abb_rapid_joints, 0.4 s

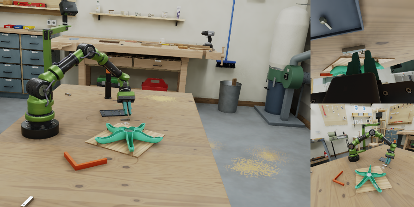R joints -52 55 -5 74 -61 93 -72, 390 260 37, 21 -65 -73, 95 31 0, 12. Camera 527 -1404 626, 1 95 -30, 100 2 7
MoveAbsJ [-52.3,55.3,-4.7,74.0,-61.0,93.3,-72.2], vmax, fine, tool0;
g_MoveTo 12.1;

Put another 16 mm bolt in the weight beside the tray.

MoveAbsJ [-45.0,46.2,3.2,80.6,-50.6,81.9,-71.8], vmax, fine, tool0;
